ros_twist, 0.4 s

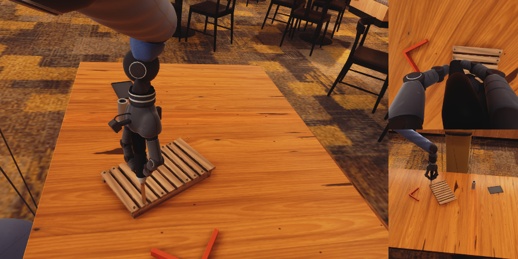R 623 -223 159, 2 -13 -99, -50 86 -12, 15, tips 0 -18 175, 15 24 178, -15 15 176. Base. Camera 592 -812 708, 20 79 -58, 98 -18 10

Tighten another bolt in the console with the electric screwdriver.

twist: {linear: {x: 0.017, y: -0.030, z: 0.003}, angular: {x: 0.27, y: 0.15, z: 0.00}}
gripper: {position: 0.000}
thumb: {thumb_x: 0.000, thumb_y: 0.000, thumb_z: 0.000}
index: {index_x: 0.000, index_y: 0.000, index_z: 0.000}
middle: {middle_x: 0.000, middle_y: 0.000, middle_z: 0.000}
cmd_vel: {linear: {x: 0.000, y: 0.000}, angular: {z: 0.006}}
